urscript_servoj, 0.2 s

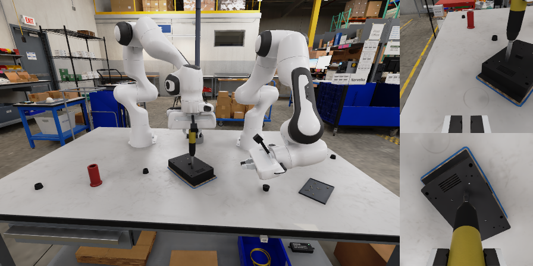R joints 28 7 17 130 -3 44 38, 431 17 208, 0 0 -100, 17 -99 0, 30. L joints -9 26 3 129 77 78 22, 545 227 138, 0 -97 -25, -100 2 -6, 7. Camera 1169 94 487, -94 -6 -34, -6 100 1
servoj([0.4942, 0.1226, 0.2997, 2.2673, -0.0508, 0.7652, 0.6576]) # right
rq_move(159) # right
servoj([-0.1622, 0.4615, 0.0587, 2.2493, 1.3499, 1.3615, 0.3786]) # left
rq_move(231) # left

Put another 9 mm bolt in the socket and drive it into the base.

servoj([0.4942, 0.1285, 0.2989, 2.2799, -0.0533, 0.7387, 0.6594]) # right
rq_move(255) # right
servoj([-0.1637, 0.4034, 0.0335, 2.2759, 1.2815, 1.3070, 0.2215]) # left
rq_move(227) # left
